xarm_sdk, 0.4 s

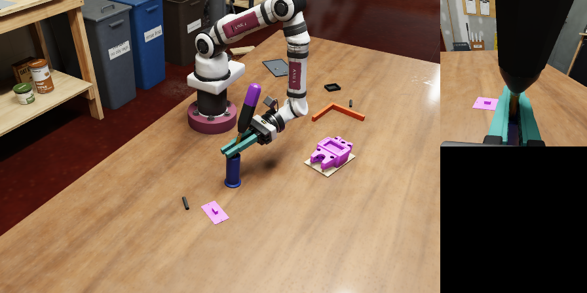R 214 -256 881, -39 -89 -23, -91 41 -1, 10. Camera 630 -968 1528, -42 68 -61, 85 53 0
arm.set_servo_cartesian([213.9, -256.0, 881.5, -178.7, -76.7, -115.2])
arm.set_gripper_position(106)

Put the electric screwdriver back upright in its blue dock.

arm.set_servo_cartesian([214.6, -253.7, 872.8, -180.9, -85.9, -113.0])
arm.set_gripper_position(6)
